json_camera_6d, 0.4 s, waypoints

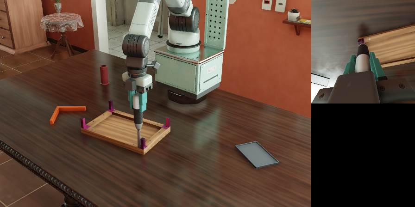R -62 9 1334, 1 89 45, -82 -25 51, 32. Camera 815, 0 -89 -46
{"arm": {"position": [-0.062, 0.009, 1.334], "rotation": [-0.573, 0.375, -0.729, -0.819, -0.255, 0.514], "gripper": 0.032}}

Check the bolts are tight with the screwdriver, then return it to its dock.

{"arm": {"position": [-0.061, 0.013, 1.337], "rotation": [-0.573, 0.380, -0.726, -0.819, -0.253, 0.515], "gripper": 0.000}}
